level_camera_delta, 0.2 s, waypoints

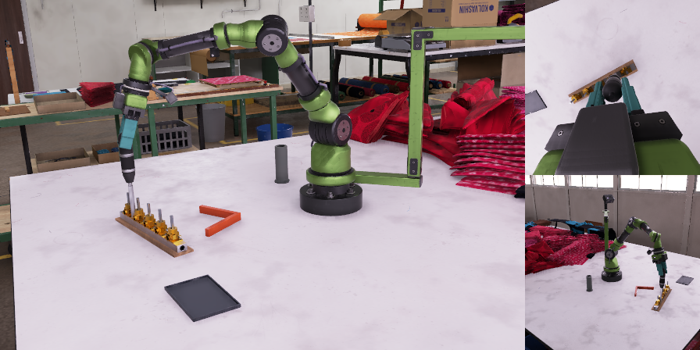R -352 314 1389, -29 95 -10, -33 0 95, 33. Camera 540, -1 29 96, 100 4 0

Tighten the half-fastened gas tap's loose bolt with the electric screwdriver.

R500499499500500500467
